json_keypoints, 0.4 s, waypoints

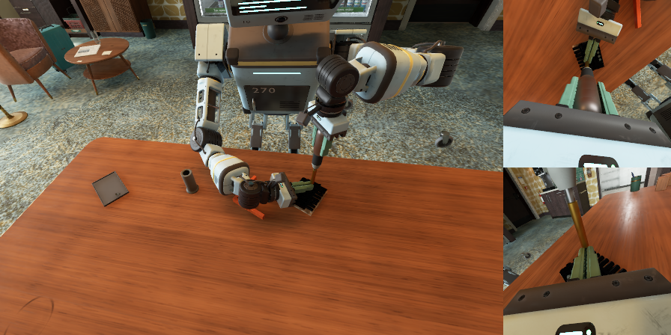R 501 124 76, -37 91 -20, 93 38 0, 3. L 497 134 253, 0 0 -100, -90 -44 0, 34. Base. Camera 997 17 717, -66 -11 -74, -10 99 -5
{"right": {"points": [545.5, 15.4, 100.5, 490.7, 119.9, 76.0, 511.7, 128.5, 76.0]}, "left": {"points": [497.0, 134.8, 372.9, 473.0, 122.2, 253.0, 521.4, 146.1, 252.9]}, "base": [0.0, 0.0, 0.000]}

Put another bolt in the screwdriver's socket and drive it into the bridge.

{"right": {"points": [545.4, 15.6, 99.6, 483.7, 117.1, 74.1, 518.7, 131.3, 74.2]}, "left": {"points": [496.7, 134.6, 375.0, 488.1, 129.7, 255.0, 506.0, 138.6, 255.0]}, "base": [-0.1, -0.2, 0.000]}
